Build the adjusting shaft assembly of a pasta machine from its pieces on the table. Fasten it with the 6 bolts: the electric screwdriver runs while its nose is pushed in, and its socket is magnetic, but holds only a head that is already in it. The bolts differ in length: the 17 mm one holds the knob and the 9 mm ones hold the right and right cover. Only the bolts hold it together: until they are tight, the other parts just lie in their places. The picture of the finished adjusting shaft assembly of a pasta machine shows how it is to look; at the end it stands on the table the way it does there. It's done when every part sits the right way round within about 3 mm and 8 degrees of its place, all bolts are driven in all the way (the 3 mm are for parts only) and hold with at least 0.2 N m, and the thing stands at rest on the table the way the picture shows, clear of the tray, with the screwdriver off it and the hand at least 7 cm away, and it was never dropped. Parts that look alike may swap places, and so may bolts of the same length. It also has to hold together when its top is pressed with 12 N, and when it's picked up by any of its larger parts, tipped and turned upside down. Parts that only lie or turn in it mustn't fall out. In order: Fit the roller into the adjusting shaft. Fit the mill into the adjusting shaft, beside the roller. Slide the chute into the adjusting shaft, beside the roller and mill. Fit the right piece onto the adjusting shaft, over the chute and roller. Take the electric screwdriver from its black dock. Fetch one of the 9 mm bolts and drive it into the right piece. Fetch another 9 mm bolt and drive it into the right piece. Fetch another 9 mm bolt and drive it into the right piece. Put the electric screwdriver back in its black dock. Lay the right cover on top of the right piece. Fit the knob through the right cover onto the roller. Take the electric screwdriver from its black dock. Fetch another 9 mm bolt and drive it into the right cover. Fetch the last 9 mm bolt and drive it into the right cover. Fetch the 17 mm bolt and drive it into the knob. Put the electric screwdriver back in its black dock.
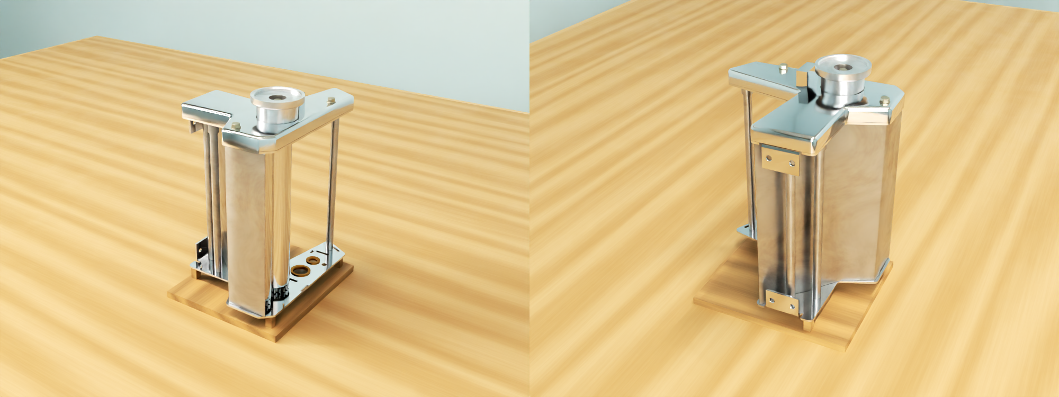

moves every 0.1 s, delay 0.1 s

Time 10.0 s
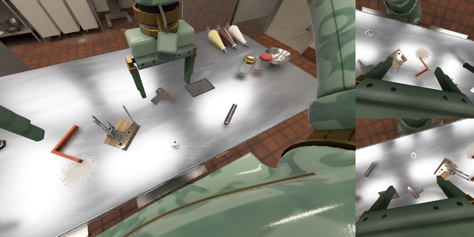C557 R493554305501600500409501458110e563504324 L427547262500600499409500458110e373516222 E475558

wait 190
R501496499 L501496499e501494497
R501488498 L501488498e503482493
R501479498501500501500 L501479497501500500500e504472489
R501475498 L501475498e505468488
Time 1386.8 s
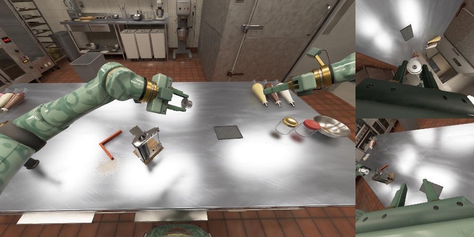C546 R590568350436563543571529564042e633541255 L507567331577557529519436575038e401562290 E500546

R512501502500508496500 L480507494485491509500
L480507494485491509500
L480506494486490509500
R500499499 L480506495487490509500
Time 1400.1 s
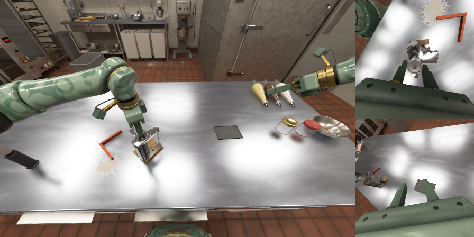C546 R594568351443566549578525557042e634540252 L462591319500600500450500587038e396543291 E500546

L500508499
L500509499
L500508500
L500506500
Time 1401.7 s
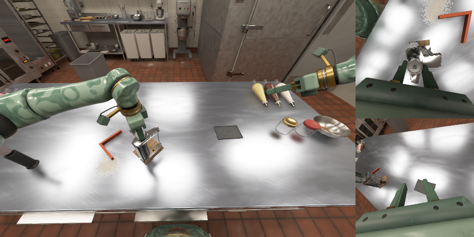C546 R594568351443566549578525557042e634540252 L462598319500600499450501587038e396547291 E500546

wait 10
L500500500
L499501500497500495500
L499503501493500489500
L498504501494500490500
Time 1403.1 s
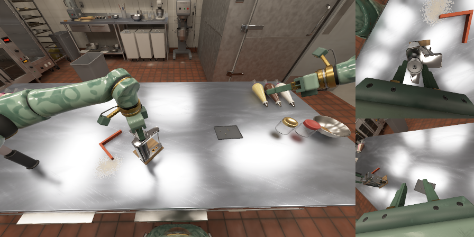C546 R594568351443566549578525557042e634540252 L462598319502600497451503587038e395548290 E500546

L498504501
L499503499504500498500
L498503497510500499500
L499502496513499501500
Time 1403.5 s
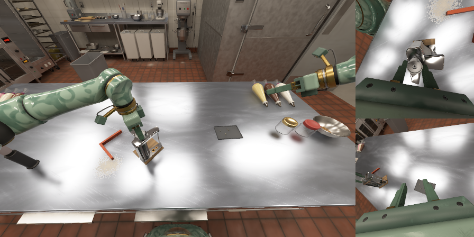C546 R594568351443566549578525557042e633540252 L462599320512599494451511587038e392551288 E500546

L500502496512499505500
L502502497508499510500
L502501498505499513500
L503501499500499513500
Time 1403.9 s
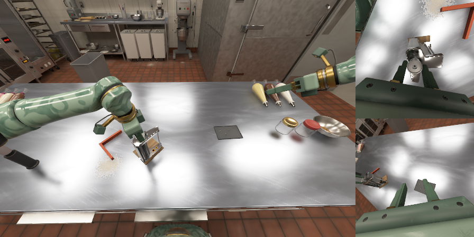C546 R594568351443566549578525557042e634540252 L462600318505599511450493587038e392550287 E500546

L503501500494499513500
L503500501490500509500
L502500502487500505500
L501500503487499499500
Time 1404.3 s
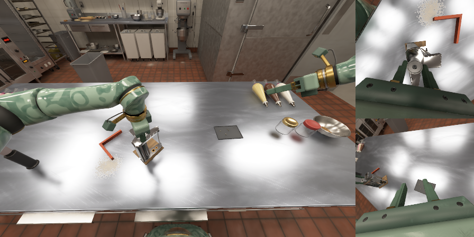C546 R594568351443566549578525557042e634540252 L463600318489599507451488587038e401545294 E500546

L500500503488499495500
L498500503492500490500
L497500502496499487500
L497500501501499487500
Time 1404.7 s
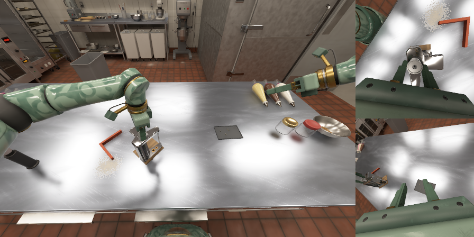C546 R594568351443566549578525557042e634540252 L463600320494599487451508587038e402546294 E500546

L497500500506499488500
R500500500 L498499499510499493500
L500499498512500499500e489499493
L501499498510500505500
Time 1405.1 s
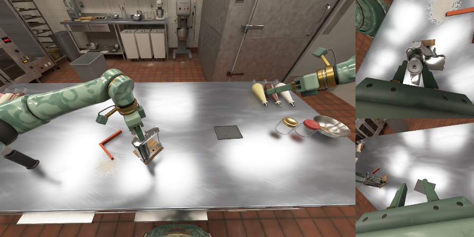C546 R594568351443566549578525557042e634540252 L462600319510599493451511587038e393551288 E500546

L501500499505500508500
L501500500500500507500
L501500500497500505500
hold
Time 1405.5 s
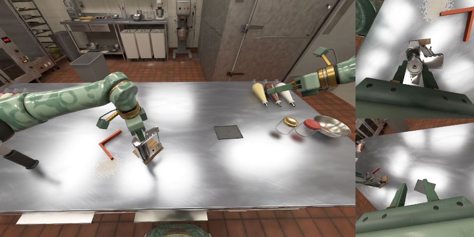C546 R594568350443566549578525557042e634540252 L462599319503600502451500587038e395548290 E500546

L500500499
hold
L500501499
L500502499
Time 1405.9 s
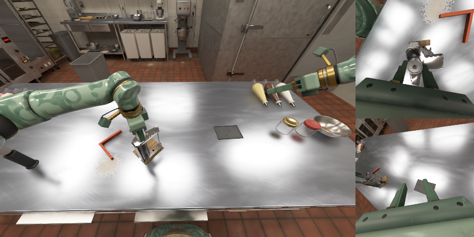C546 R594568350443566549578525557042e634540252 L462599319500600500451500587038e396547291 E500546

L500502500
L500502500
hold
hold
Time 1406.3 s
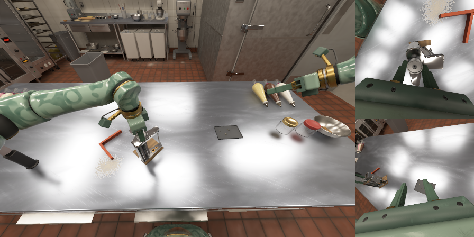C546 R594568350443566549578525557042e634540252 L462600319500600500451500587038e396548291 E500546

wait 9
L500501500
L500502500
L500504500500499500500
L500505500500498500500
L500504500500500500500
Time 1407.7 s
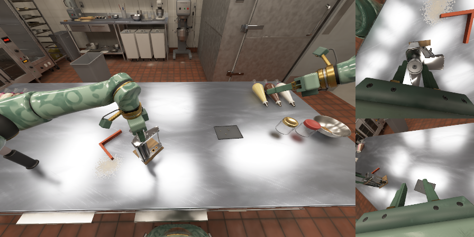C546 R594568350443566549578525557042e634540252 L462601319500600500450500587038e396548291 E500546

L500504500500503500500
L500504499500502500500
L500504499500500500500
hold
hold
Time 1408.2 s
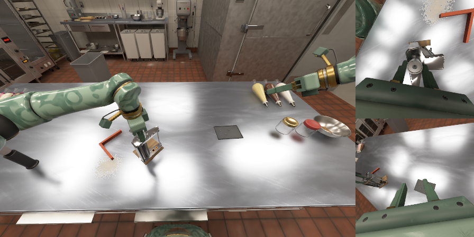C546 R594568350443566549578525557042e634540252 L462601319500600500451500587038e396548291 E500546

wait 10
L500503500500502500500
L500502500500505500500
L500502500500506500500
L500502500500503500500
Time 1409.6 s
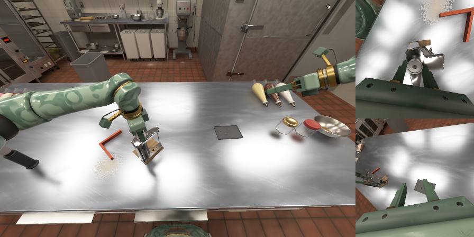C546 R594568350443566549578525557042e634540252 L462601319500600500454500589038e396548291 E500546

L500502500500498500500
L500502499500494500500
L500502499500492500500
L500503500500492500500
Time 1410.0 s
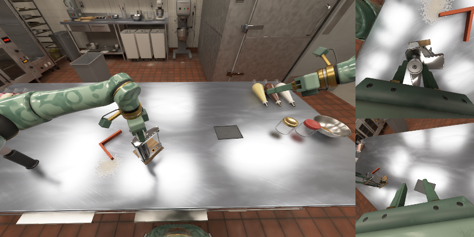C546 R594568350443566549578525557042e634540252 L462601319500600500452500588038e396548291 E500546

hold
L500503500500501500500
L500504500500504500500
L500504500500504500500
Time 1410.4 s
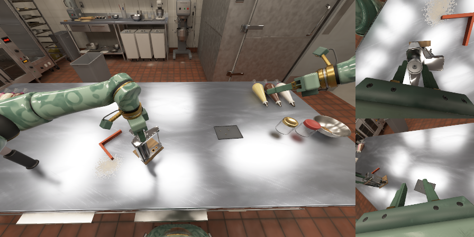C546 R594568351443566549578525557042e634540252 L462601319500600500447500585038e396548291 E500546

L500504500500503500500
hold
hold
hold
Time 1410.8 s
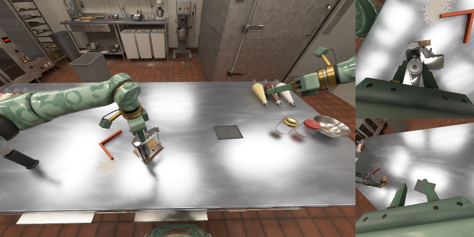C546 R594568351443566549578525557042e634540252 L462601319500600500451500587038e396548291 E500546

hold
hold
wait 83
L500503500
L500502500500500499500
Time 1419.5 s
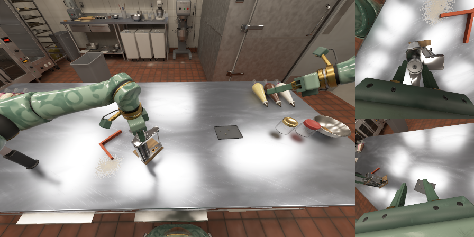C546 R594568351443566549578525557042e634540252 L462601319500600500451500587038e396548291 E500546

L500500499500500498500
L500499500
L500497500
L500496500
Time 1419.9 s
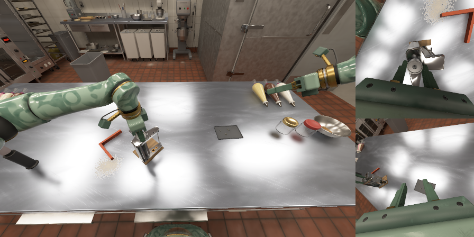C546 R594568350443566549578525557042e634540252 L462601319502600499451501587038e396549290 E500546

L500495500
hold
hold
hold
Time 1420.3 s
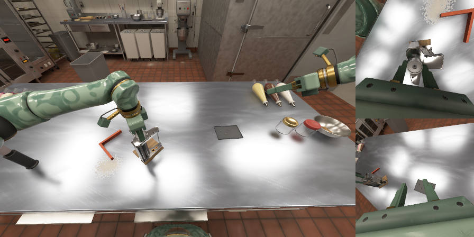C546 R594568350443566549578525557042e634540252 L462599319502600500451501587038e395548290 E500546

hold
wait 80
L500501500501498499500
L500505500501493499500
L500507501501492499500
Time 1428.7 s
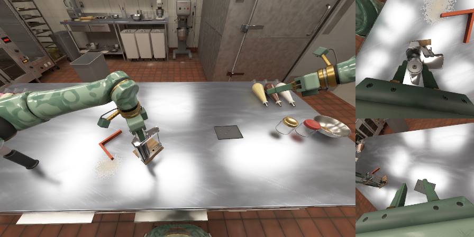C546 R594568350443566549578525557042e634540252 L462599319502600500449501586038e395548290 E500546

R500500500500501500500 L500507500
L500502500500501499500
L500501500500506500500
L500501499500510500500
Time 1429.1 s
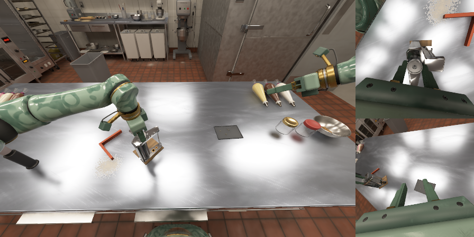C546 R594568350444566549579525556042e634540252 L462601319503600501445501583038e395550290 E500546

L500501500500511500500
L500501500500508500500
L500501500500501500500
L500501500500497500500
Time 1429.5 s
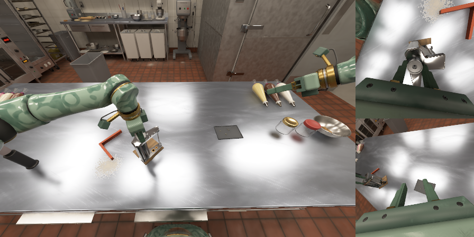C546 R594568350444566549579525556042e634540252 L462602319503600500456501590038e395549290 E500546

L500501500500495500500
L500501500500496500500
hold
hold
